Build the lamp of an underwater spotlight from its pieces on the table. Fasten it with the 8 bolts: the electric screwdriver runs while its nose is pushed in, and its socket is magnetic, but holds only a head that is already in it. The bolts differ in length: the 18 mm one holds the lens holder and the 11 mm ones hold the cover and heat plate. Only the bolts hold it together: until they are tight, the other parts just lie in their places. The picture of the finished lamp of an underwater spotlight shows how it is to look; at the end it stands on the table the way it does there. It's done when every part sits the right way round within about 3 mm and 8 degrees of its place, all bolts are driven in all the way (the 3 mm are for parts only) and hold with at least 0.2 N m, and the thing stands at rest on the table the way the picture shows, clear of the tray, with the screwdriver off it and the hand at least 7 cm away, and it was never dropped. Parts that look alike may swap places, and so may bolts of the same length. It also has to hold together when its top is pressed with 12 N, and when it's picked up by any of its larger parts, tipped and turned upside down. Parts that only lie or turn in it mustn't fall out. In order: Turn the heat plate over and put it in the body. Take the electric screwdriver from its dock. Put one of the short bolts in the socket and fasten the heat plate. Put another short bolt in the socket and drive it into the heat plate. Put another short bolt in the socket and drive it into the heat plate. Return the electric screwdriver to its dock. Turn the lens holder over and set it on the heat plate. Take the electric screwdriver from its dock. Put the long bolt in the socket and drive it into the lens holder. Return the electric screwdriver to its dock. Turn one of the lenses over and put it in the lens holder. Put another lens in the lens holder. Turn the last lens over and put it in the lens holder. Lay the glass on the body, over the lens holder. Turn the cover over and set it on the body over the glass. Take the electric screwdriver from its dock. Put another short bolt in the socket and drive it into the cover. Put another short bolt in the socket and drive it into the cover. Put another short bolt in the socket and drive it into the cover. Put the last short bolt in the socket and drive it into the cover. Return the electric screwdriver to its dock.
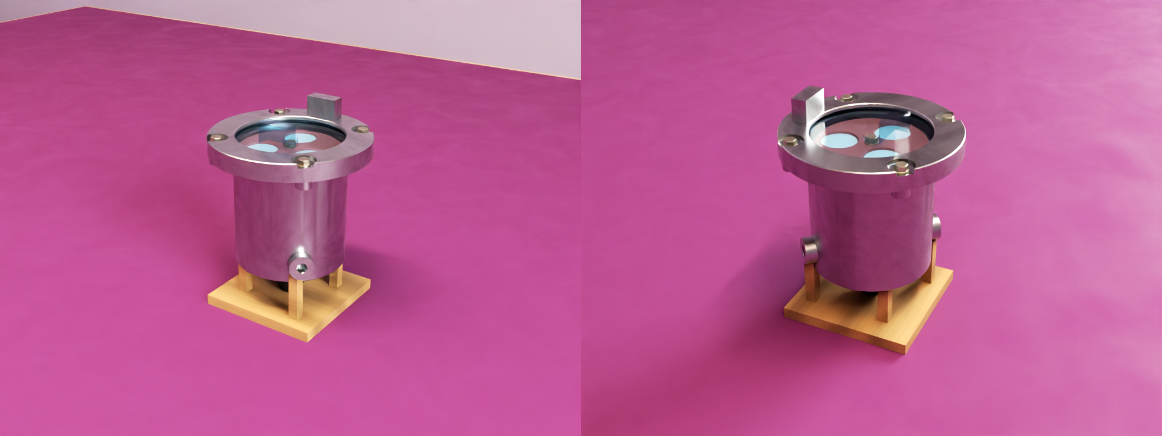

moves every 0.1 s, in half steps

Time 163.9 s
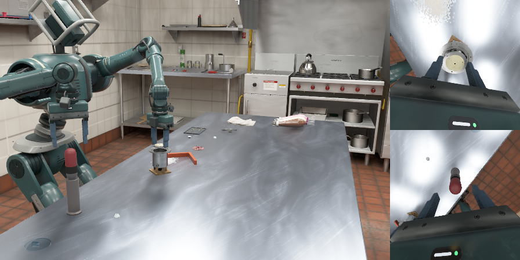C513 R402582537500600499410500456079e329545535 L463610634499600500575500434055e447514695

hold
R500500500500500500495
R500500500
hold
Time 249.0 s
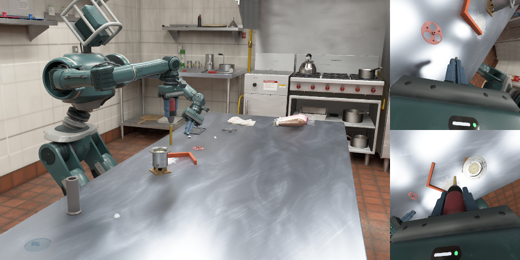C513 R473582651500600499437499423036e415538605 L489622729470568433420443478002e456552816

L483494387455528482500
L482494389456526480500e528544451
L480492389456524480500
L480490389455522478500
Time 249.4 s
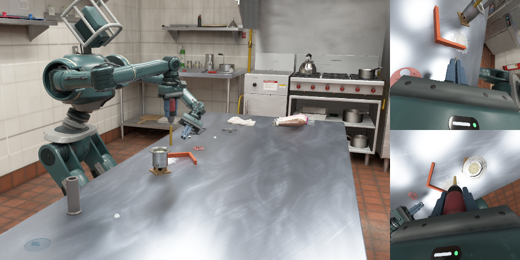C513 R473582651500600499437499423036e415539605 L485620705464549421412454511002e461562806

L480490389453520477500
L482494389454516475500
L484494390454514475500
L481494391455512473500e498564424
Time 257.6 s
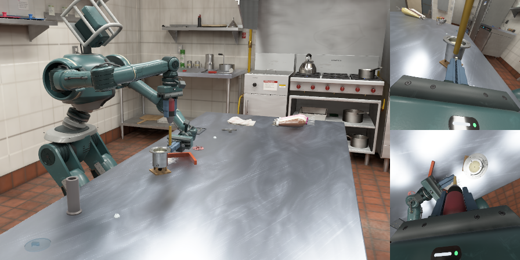C513 R472583653500600499437499423036e415539606 L471620653460512409408499540002e460590766

R497508507
R499506504
R497504501
R499500502
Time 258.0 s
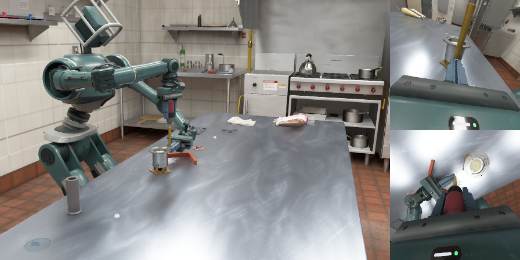C513 R472585654500600499437499423036e415539606 L471620653460512409408499540002e460590766

hold
R502498501
R501500498
R500500500
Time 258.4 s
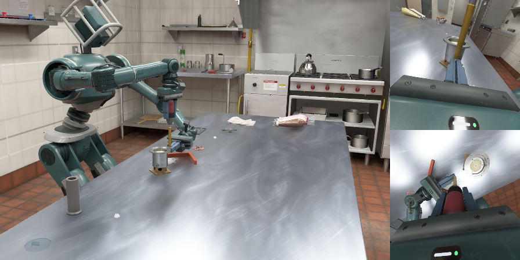C513 R472585654500600499437499423036e415539606 L471620653460512409408499540002e460590766

hold
R499500502
hold
R500502500
R500504500
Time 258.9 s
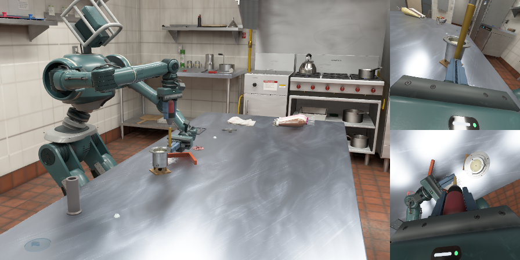C513 R472585654500600499437499423036e415539606 L471620653460512409408499540002e460590766

R500508500
R500510500
R500510500
R500510500
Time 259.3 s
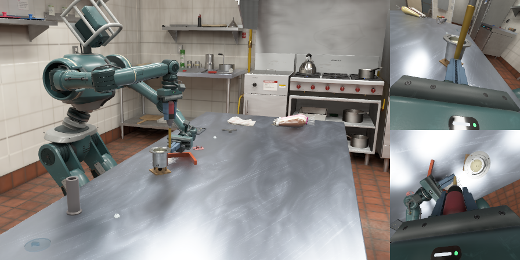C513 R472586654500600499437499423036e415540606 L472620653460512409408499540002e460590766

R500510500
R500512500
R500512500
R500510500
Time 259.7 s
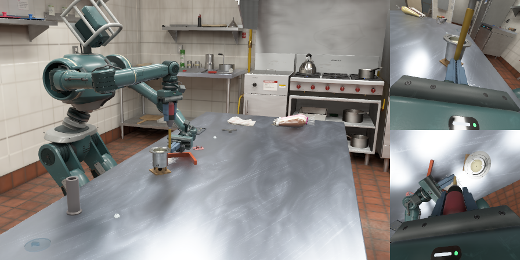C513 R472587654500600499437499422036e415541606 L472620653460512409408499540002e460590766

R500512500
R499512502 L498492499497500501505
R500496500500500500500 L500498500500500500500
hold
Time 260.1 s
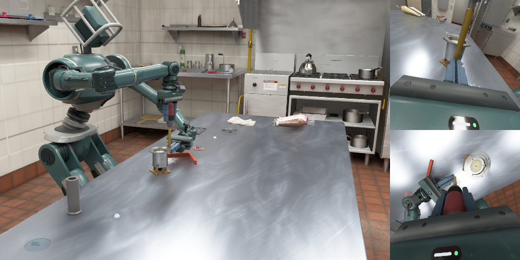C513 R472588654499600499437498422036e415540606 L471620653460513409408499540003e460590766

hold
hold
hold
hold
hold
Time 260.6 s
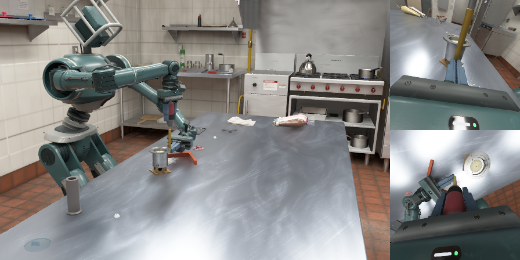C513 R472587654499600499437498422036e415540606 L472620653460513409408499540002e460590766

hold
hold
hold
hold
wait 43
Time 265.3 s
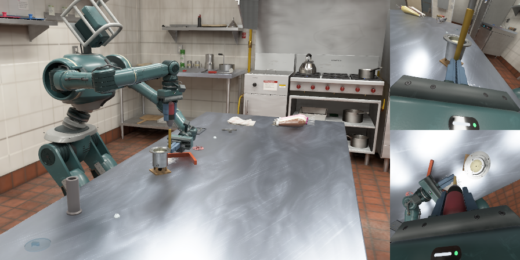C513 R472587654499600499437499422036e415540606 L472620653460513409408499540002e460590766

hold
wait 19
R499502502501500498500 L500498500500500500514
L500498500500500500512
L498498499
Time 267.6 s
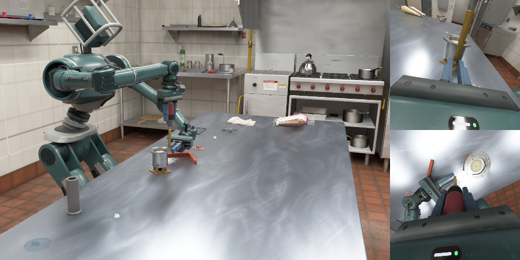C513 R472587654500600499437499422036e415540606 L472620653460513409408499540014e461590766

R500502500
hold
hold
R500492500
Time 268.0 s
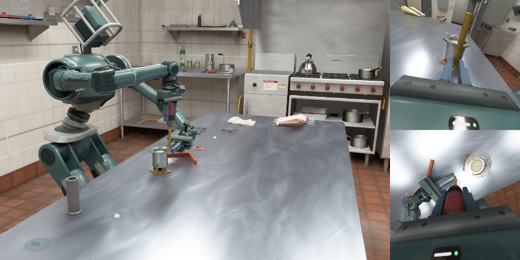C513 R472588654500600499437499422036e415541606 L471620653460513409408499540014e460590766

R499476502
R499462497 L500500500500500500506
R496460479 L499500497
R491466453499500497500 L497500492503500499516
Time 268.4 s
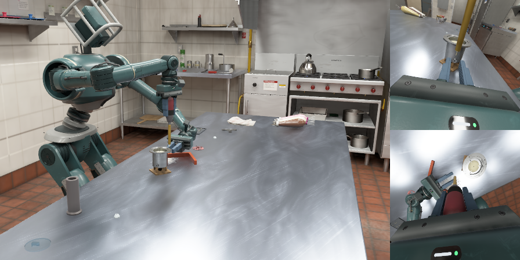C513 R472582653500600499437499422036e414538605 L471620653460513409408499540020e460590766

R485470425 L493500484506500496500
R482474415500500496500 L491498479509500495519
R484484422 L489498478510500497500
R488496444499500497500 L489498478510500497519
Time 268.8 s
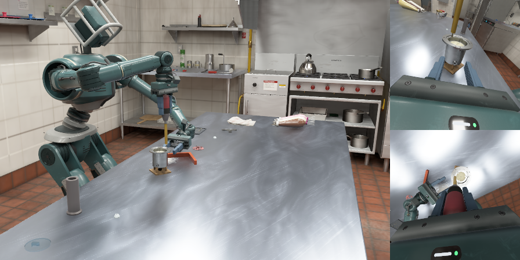C513 R468577635503600499437501422036e405537597 L469620648460520410408499540052e462588764

R495512470 L490498477509500495500
R499520491 L490498477509500495520
R500516500 L487498478509500495500
L487498478508500497514
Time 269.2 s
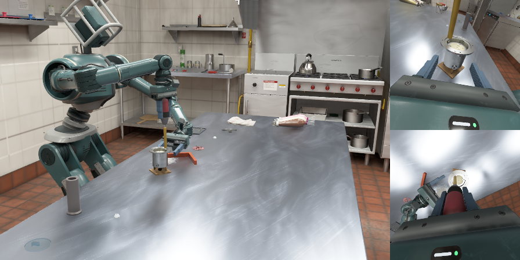C513 R468580633503600498437501422036e403539595 L467620643461527412409500540080e464584760

L486500471508500497500
L486506464507500499500
L479512455
L476516452
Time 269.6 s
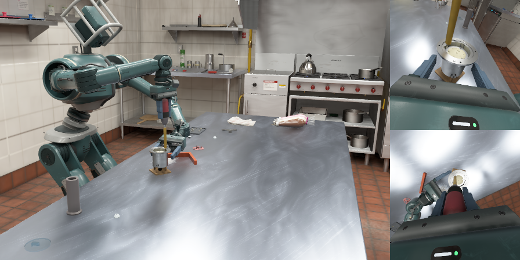C513 R468580633503600498437501422036e403539595 L464621637461530413409499541084e463583753

L480514458
L488510470
L495504485
hold
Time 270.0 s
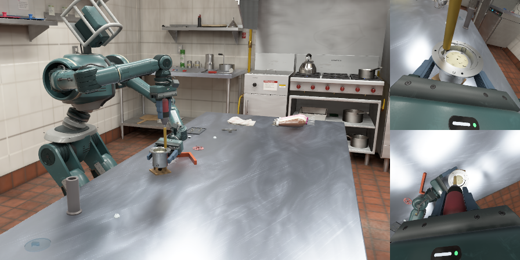C513 R468580633503600498437501422036e403539595 L461623630461530413409499541084e461584746

hold
L500500500501500498460
L500500500501500498460
L500500500500500500460
L499500502500500500460
